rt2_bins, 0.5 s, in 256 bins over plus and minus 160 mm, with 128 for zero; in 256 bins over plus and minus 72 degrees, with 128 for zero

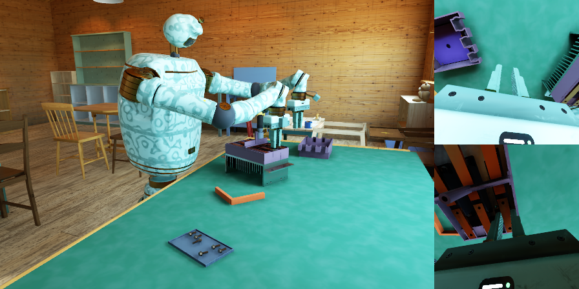R 492 99 142, -1 1 -100, 44 90 1, 17. L 533 335 182, 0 0 -100, -44 -90 0, 21. Base. Camera 800 -1144 445, -41 88 -23, 91 41 -1

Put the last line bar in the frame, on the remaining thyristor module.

0 128 128 126 128 128 128 255 128 128 128 128 128 128 206 128 128 128
